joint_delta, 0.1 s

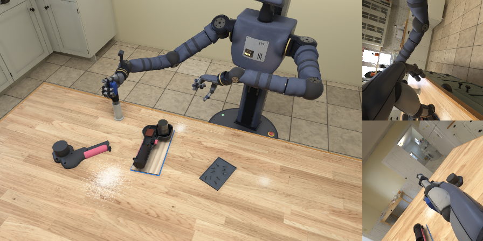R joints 47 37 -2 56 100 -45 24, 746 -413 208, 50 87 0, 87 -50 0, 0, tips 65 96 80, 23 70 99, 5 73 105, -13 67 99, -30 61 86. L joints 90 23 -91 103 95 -34 -45, 483 -127 139, 43 -36 -83, 41 89 -17, 64, tips 15 -7 124, 24 -86 125, 6 -86 126, -10 -40 66, -21 -39 60. Torso joints 549. Base. Camera 1459 354 1016, -61 -37 -70, -52 85 0

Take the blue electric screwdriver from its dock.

R504499500494500498496500t500499500i500490491m500488490r501490490l499503502 L500500500500499500501500t500501500i500499499r500500499l500500500 B500500500
